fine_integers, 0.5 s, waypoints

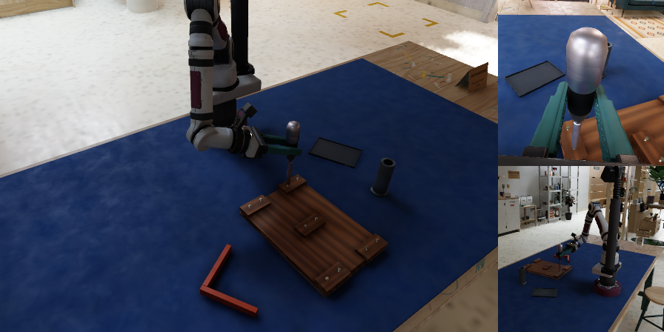R 361 6 160, 29 90 -33, 95 -31 0, 29. Camera 923 -510 741, -63 42 -65, 55 83 1
36052,584,16040,-17131,-12495,-12182,2905

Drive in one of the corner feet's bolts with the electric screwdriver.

36037,589,15310,-17158,-12526,-12153,0
